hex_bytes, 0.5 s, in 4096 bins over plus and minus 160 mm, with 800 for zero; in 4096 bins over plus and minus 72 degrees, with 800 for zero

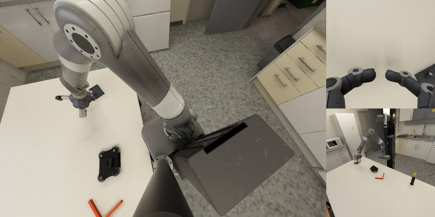R -508 656 263, -42 90 -11, -22 1 98, 17, tips 0 -21 158, 30 123 159, 0 19 160, -30 125 157. Base. Head -30 68. Camera 757, 0 93 37, 100 0 0

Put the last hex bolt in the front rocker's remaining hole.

77CC238316C36E1B49E28800800800800800800800800800800800800800800800800800
